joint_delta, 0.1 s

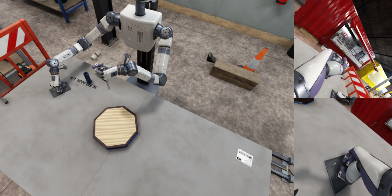R joints 37 42 -15 61 66 -65 -25, 642 -438 3, -4 17 -98, 97 26 0, 4, tips 18 33 106, 18 61 107, 6 43 74, -10 40 66, -21 39 60. L joints 46 12 -25 104 50 -41 80, 619 -40 412, 8 -99 6, -99 -9 -11, 0, tips 36 -63 103, 20 -35 73, 5 -33 72, -9 -29 69, -21 -28 67. Torso joints 630. Base. Camera 1071 446 1048, -51 -17 -84, -38 92 5

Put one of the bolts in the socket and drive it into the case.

R504497498490505499484499t500500500i500500500m500500500r500500500l500500500 L502501499501499496501500t499489493i501492479m499490480r499489479l498488477 B500500500
